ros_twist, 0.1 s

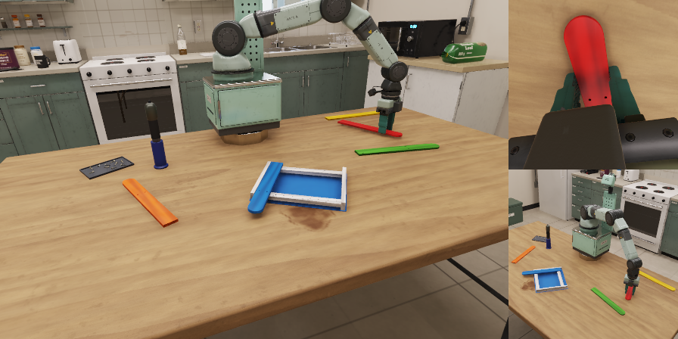R 210 528 24, 0 0 -100, 37 -93 0, 37. Camera 1168 -337 431, -86 28 -43, 32 95 -4

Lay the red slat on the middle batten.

twist: {linear: {x: 0.062, y: -0.079, z: 0.105}, angular: {x: 0.01, y: -0.01, z: -0.18}}
gripper: {position: 0.027}
